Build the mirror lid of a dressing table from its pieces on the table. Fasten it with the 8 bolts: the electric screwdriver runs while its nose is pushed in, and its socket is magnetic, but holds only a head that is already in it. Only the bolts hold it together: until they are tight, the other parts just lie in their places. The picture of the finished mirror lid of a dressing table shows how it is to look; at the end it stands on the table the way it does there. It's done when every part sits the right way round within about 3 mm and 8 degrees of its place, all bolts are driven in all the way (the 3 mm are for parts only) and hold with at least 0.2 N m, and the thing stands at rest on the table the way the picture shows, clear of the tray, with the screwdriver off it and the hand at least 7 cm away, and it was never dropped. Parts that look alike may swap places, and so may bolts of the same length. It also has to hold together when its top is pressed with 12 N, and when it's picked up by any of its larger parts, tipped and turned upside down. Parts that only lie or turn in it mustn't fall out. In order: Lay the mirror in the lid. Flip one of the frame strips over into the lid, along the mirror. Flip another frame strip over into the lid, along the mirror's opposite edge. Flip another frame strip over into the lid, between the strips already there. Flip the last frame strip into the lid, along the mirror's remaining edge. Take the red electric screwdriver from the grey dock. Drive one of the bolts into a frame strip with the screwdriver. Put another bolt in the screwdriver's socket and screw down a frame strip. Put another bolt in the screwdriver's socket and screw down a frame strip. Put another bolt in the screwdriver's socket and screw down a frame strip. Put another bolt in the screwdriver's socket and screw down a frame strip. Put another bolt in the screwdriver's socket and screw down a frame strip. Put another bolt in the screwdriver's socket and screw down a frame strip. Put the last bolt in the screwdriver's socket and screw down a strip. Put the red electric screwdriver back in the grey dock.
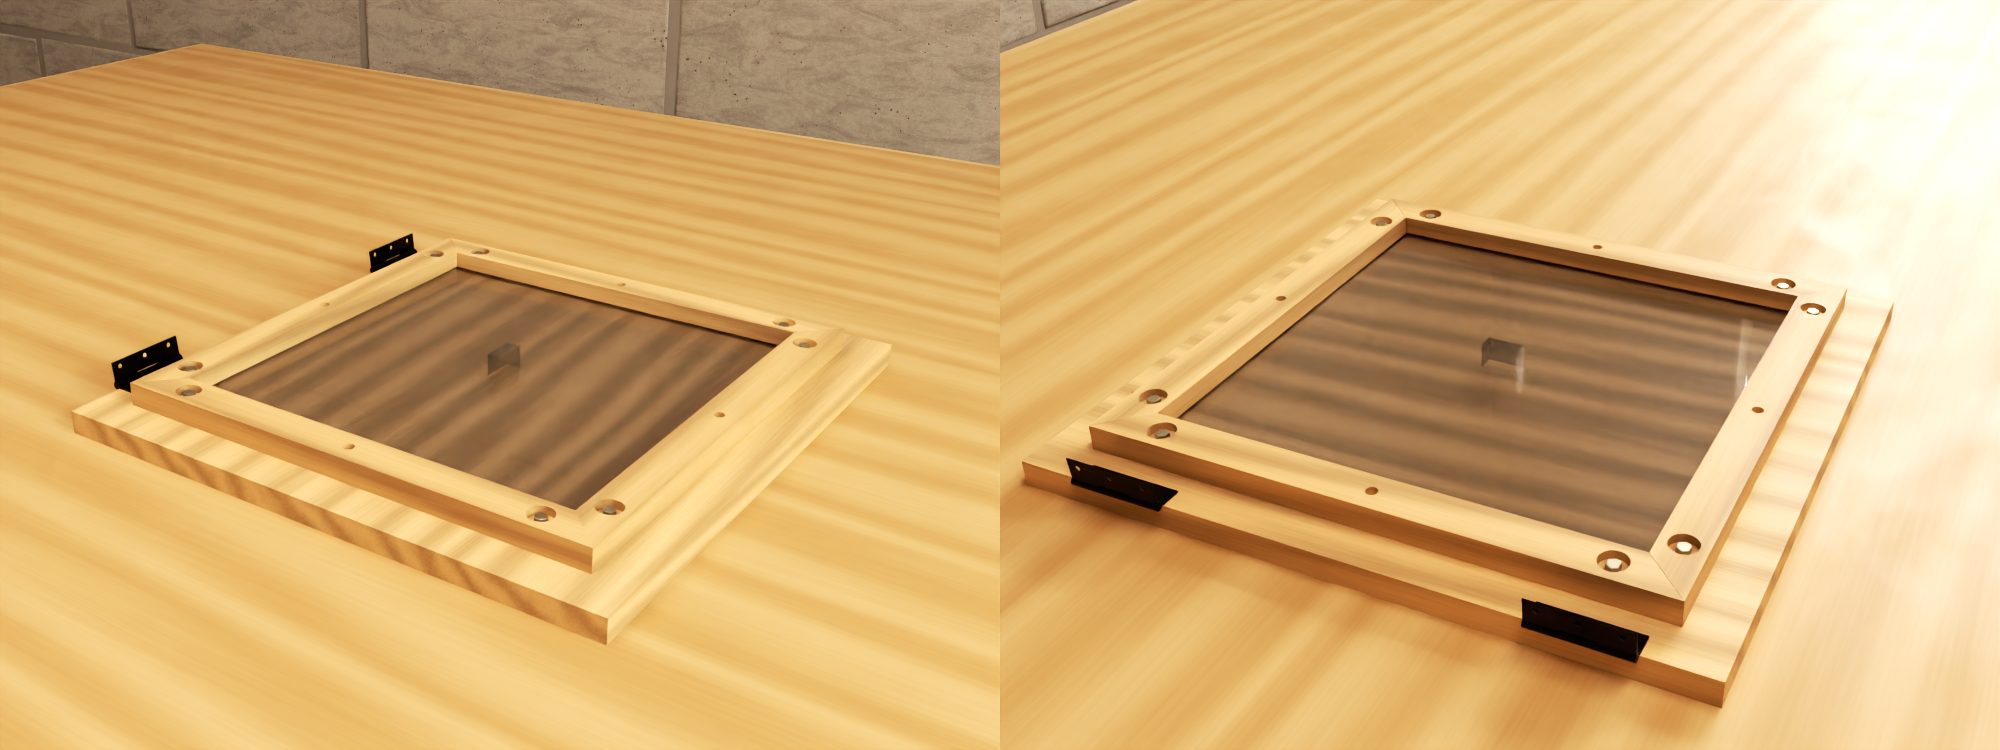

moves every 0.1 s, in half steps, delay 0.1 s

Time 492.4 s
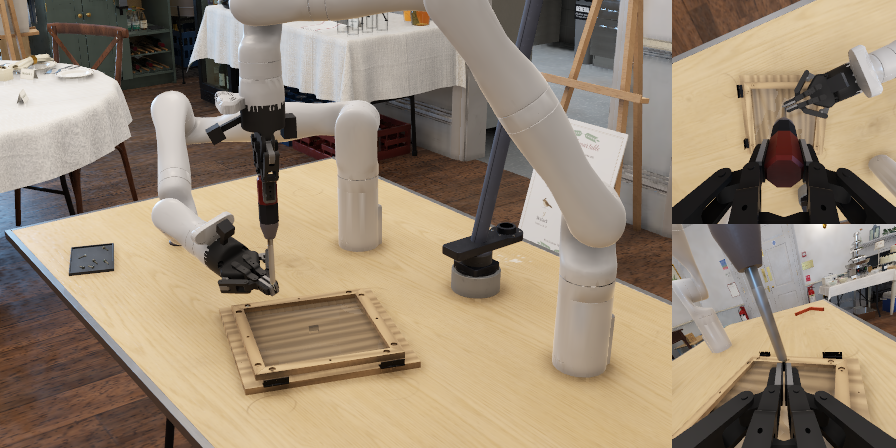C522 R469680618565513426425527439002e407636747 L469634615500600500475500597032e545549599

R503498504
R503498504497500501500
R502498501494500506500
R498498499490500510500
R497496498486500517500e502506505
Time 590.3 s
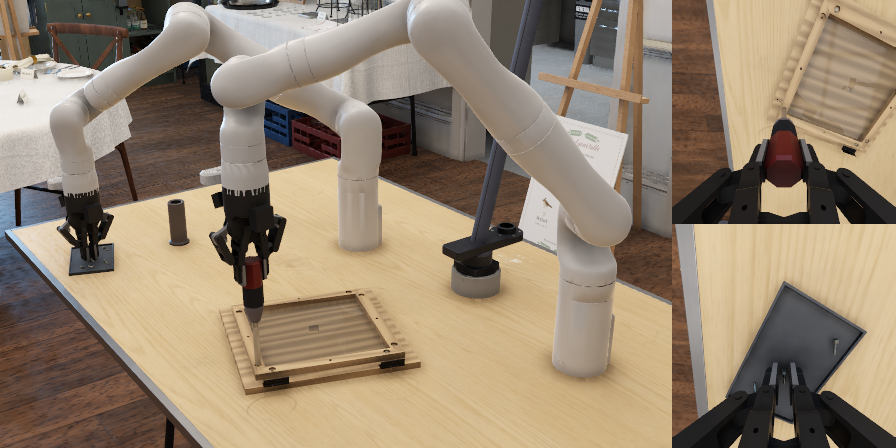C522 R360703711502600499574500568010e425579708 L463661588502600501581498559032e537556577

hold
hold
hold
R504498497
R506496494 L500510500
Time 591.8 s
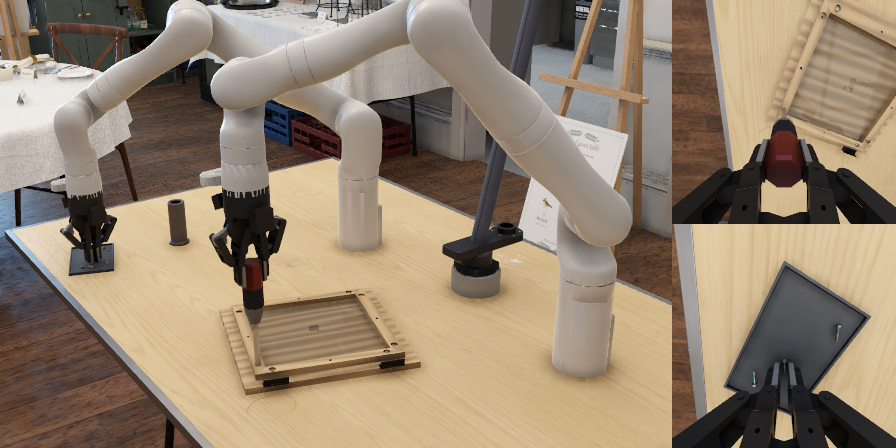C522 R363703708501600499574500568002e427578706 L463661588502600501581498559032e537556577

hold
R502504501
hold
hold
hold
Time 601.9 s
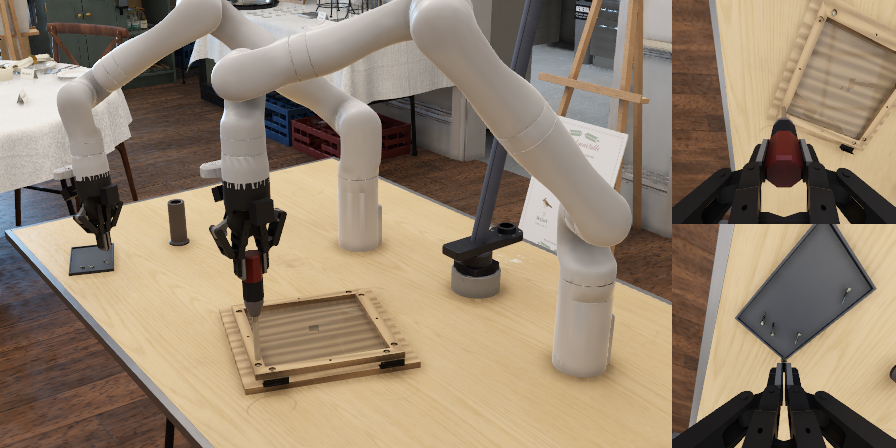C522 R374692700511599488548505588002e431570712 L463657589502600501581498559032e538555578

R557492451473450494500 L506430535
R556496453472450493500 L510426556
R557496451471450495500 L514436570
R555494451469452499500 L514448574
R558494450468454500500 L515462577
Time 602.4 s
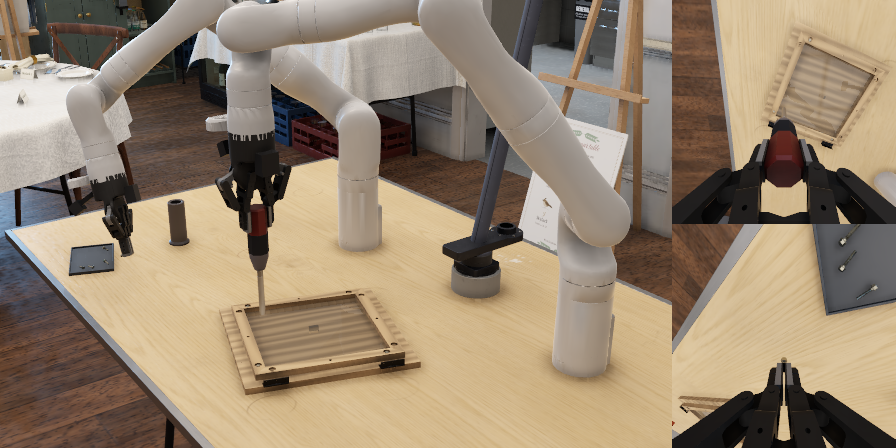C522 R390690687525593472503528596002e432568722 L465640601502600501581498559032e542552584

R559494452465456501500 L515472572
R559494452464456503500 L513480555
R555494455463456505500 L507488536
R554494452462458506500 L502494517500500500500
R555494455462460506500
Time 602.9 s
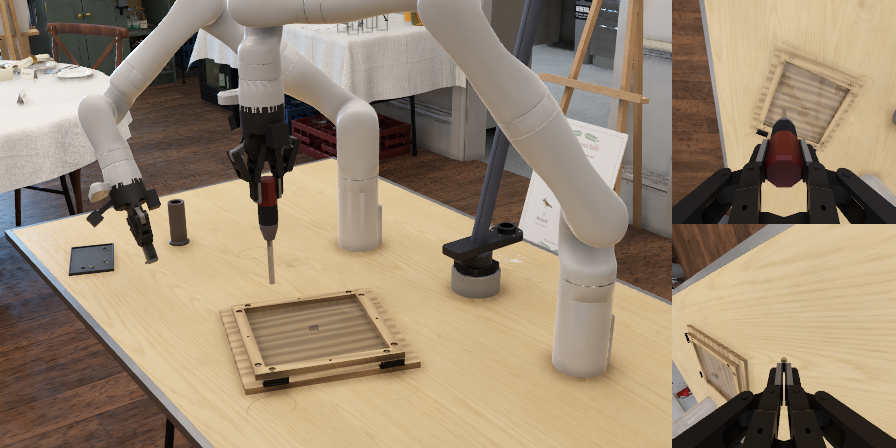C522 R405688674537582457464556575002e430569732 L468635616502600500581499559032e543550591

R554494452461460508500
R554494452459462512500
R557498451458464513500
R557498451456466512500
R559496451456466512500
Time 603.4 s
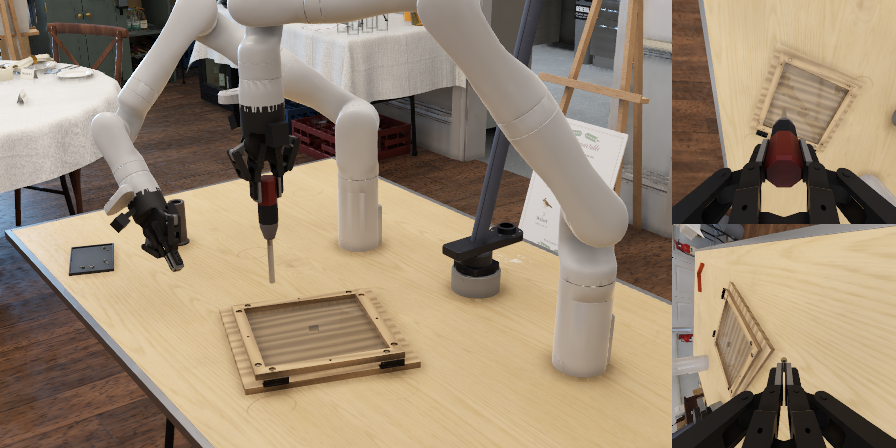C522 R420687661548568444437571532002e425576742 L468635616502600500581498559032e543550592

R558494454455470516500
R558492454454472518500
R555492455454474518500
R556492453454474518500
R555494455453476519500
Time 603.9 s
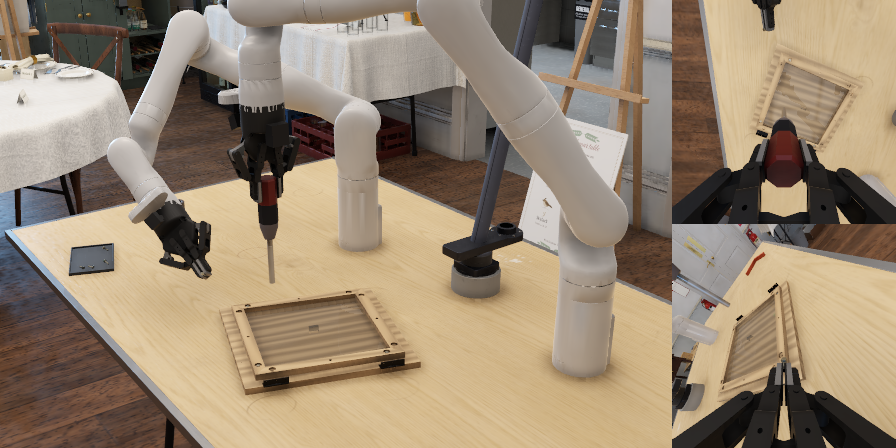C522 R437685647557548433423560478002e417595754 L468635616502600500581498559032e543550592

R555494455452480521500
R555494455452482521500
R556494453452484521500
R554494452451486523500
R557494451451488523500 L502498501
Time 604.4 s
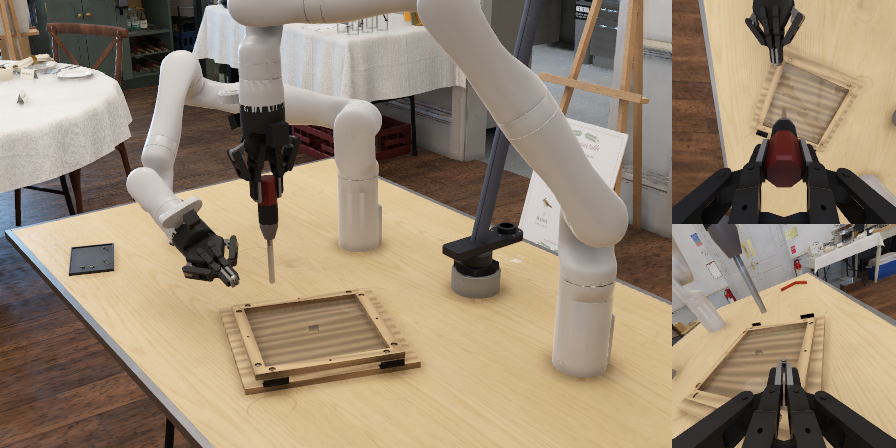C522 R451684635561530426421529446002e412615759 L468635616502600500581498559032e543550592

R557496451454490520500
R557502447469494515500
R552506449482498508500
R541504459
R527504472
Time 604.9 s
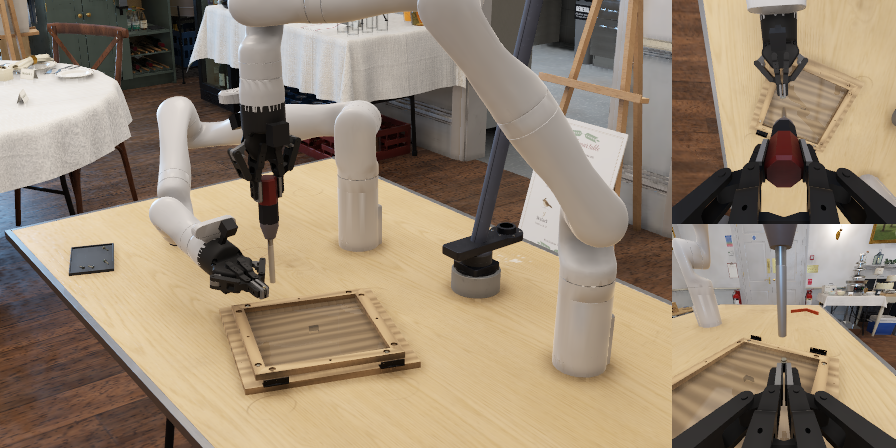C522 R465684622563515423423500437002e409641755 L469635617502600500581498559032e543550592

R511502485
R505502496
R500500500500500500500
hold
hold
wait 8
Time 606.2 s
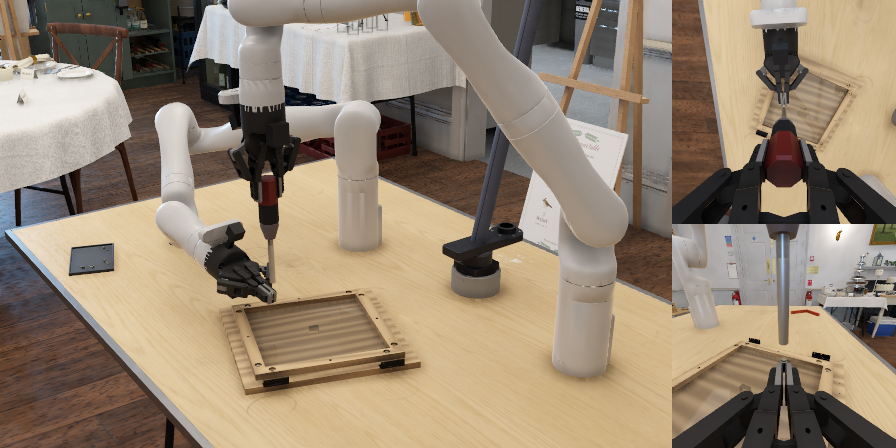C522 R468685619562515423422500437002e408644752 L469635617502600500581498559032e543550592

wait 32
R499498497495500504500
R499494497490500510500
R500490496484500516500
R500488496480500519500
R502490497480500519500
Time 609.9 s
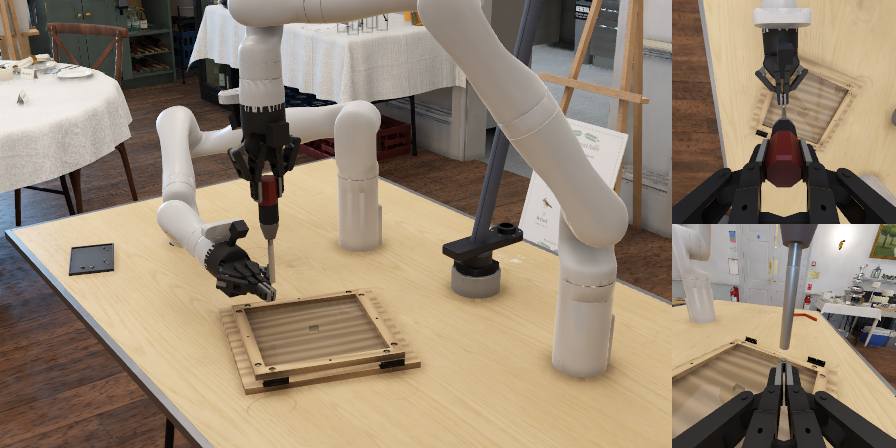C522 R468683618561514422424484437002e409647753 L469635617502600500581498559032e543550592

R499490497482500515500
R501490498488500509500
R500492500495500504500
R500492500
R498492499499500502500
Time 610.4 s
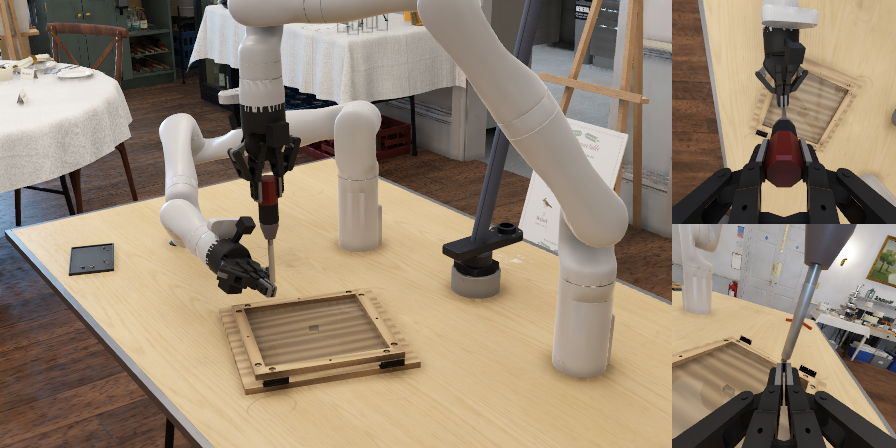C522 R468681617560511421425473440002e410651755 L469635617502600500581498559032e543550592

hold
R499498497
R497498496
R495498497501500498500
R498498499506500494500
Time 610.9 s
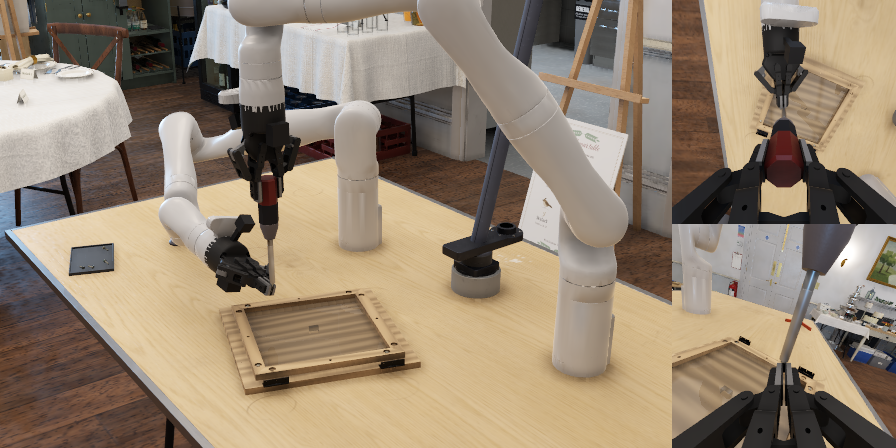C522 R467680617560511421425472440002e410650755 L468635616501600500581499559032e543550592

R500500500509500489500e495484493
R502500501513500484500
R501500503515500481500
R503500502516500479500
R503500502514500483500
